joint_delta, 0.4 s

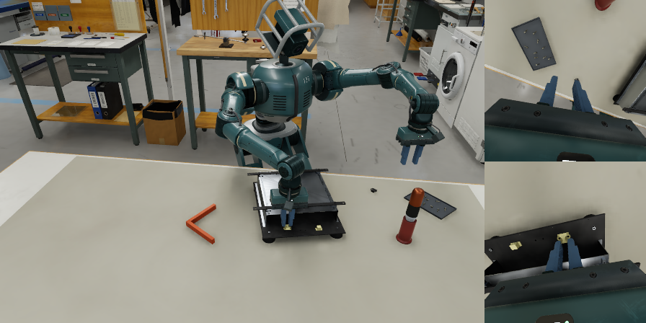R joints 93 29 -102 52 -82 84 38, 614 -265 57, 0 0 -100, -27 -96 1, 12. L joints 111 17 -117 47 -62 90 7, 614 196 181, 0 1 -100, -30 -95 -1, 30. Torso joints 267. Base. Camera 1363 -692 822, -80 29 -53, 36 93 -2

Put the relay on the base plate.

R487496497496495488493497
